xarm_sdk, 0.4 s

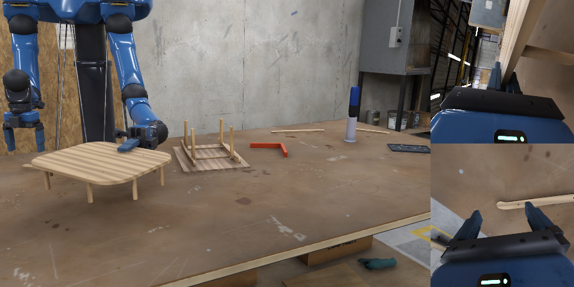R 559 33 68, 0 0 -100, 0 100 0, 94. L 796 457 132, 99 -13 0, 0 0 -100, 11. Base. Camera 1684 775 406, -96 -9 -26, -9 100 0
right.set_servo_cartesian([559.1, 32.9, 67.6, -179.9, -0.2, 180.0])
right.set_gripper_position(850)
left.set_servo_cartesian([796.1, 457.0, 131.7, -90.2, 0.0, -97.6])
left.set_gripper_position(104)
base.move(0.0, 0.0, 0.0)

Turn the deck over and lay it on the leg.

right.set_servo_cartesian([558.5, 32.5, 68.1, -179.9, -0.1, 180.0])
left.set_servo_cartesian([799.9, 445.9, 192.3, -91.1, 6.7, -100.0])
left.set_gripper_position(0)
